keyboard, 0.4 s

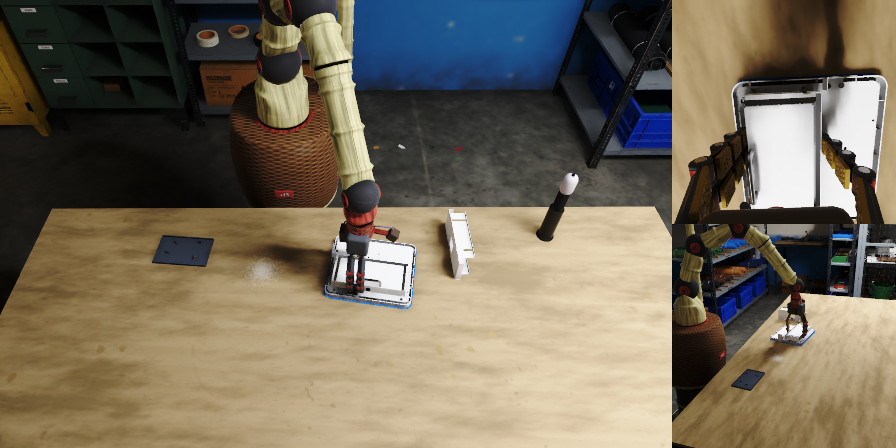R 58 1094 803, 1 100 -1, 17 1 98, 88. Base. Camera 1893, 0 75 66, 100 0 0

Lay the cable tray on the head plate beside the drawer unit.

> z11
